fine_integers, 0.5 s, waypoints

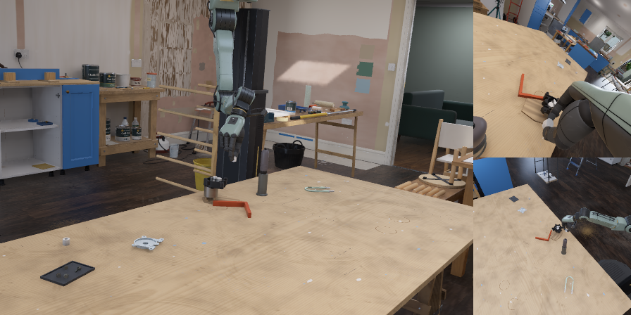R 480 444 162, -2 0 -100, 97 24 -1, 6, tips 19 37 148, 21 71 150, 8 54 76, -13 52 68. Base. Camera 2060 1713 615, -76 -61 -22, -63 77 7
48041,44419,16231,-19223,-24685,140,602,1944,3699,14791,2137,7060,14976,825,5361,7589,-1332,5177,6769,0,0,0

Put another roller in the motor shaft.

57688,43348,13322,-21912,-22443,-74,0,2123,5081,14398,2341,5744,14488,819,5336,7612,-1331,5185,6771,-18,0,-1
